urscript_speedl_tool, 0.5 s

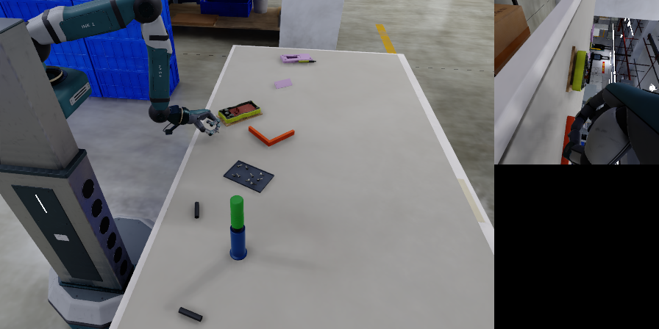R -111 760 1060, 76 59 -29, 46 -16 87, 0, tips 17 37 106, 20 51 108, 7 45 65. Base. Camera 1551, 0 66 75, 100 0 0

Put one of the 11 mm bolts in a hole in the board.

speedl(in_tool([-0.004, 0.000, -0.006, 0.22, 0.51, 0.37]), a=5)
rq_move(255)
set_thumb([0.000, 0.000, 0.000])
set_index([0.000, 0.000, 0.000])
set_middle([0.000, 0.000, 0.000])
set_base([0.000, 0.000, 0.000])
